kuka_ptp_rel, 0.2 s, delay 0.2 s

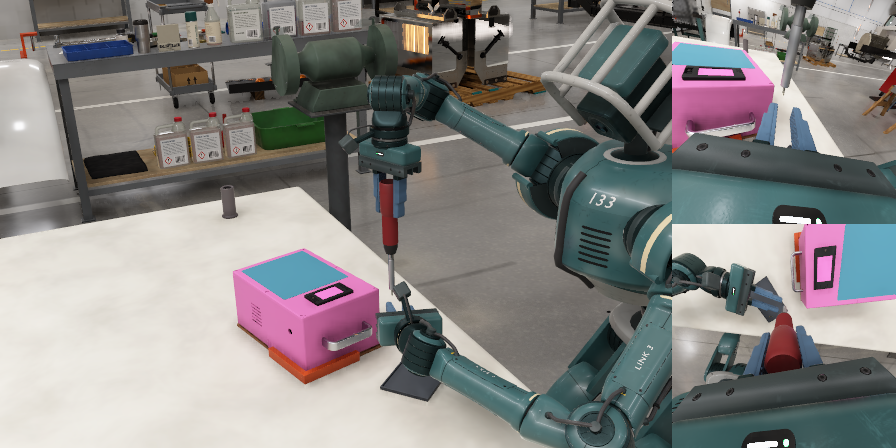R joints 122 34 -93 94 -63 101 33, 431 -129 327, 2 2 -100, 50 -87 0, 34. L joints 47 25 -62 94 -59 41 -71, 428 -105 132, -9 -99 -13, -100 9 -3, 19. Torso joints 305. Base. Camera 792 1140 833, -19 -91 -38, -97 22 -5

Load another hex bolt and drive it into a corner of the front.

R: PTP_REL {A1 -0.36, A2 3.96, A3 -0.60, A4 -2.67, A5 -2.10, A6 2.12, A7 -6.47}
R: GRIP(0.3)
L: PTP_REL {A1 9.09, A2 -0.29, A3 -7.79, A4 3.10, A5 -11.54, A6 3.07, A7 6.92}
L: GRIP(21.7)
